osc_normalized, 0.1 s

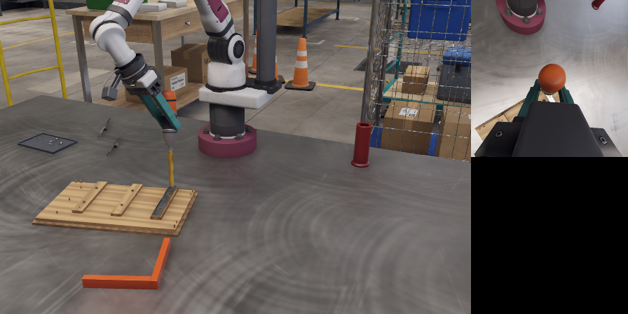R 293 -2 930, -37 31 -88, 31 93 20, 34. Camera 1176 582 1318, -82 -39 -41, -42 91 -1

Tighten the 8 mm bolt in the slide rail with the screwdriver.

[-0.008, 0.001, -0.006, -0.009, -0.004, -0.001, 0.39]
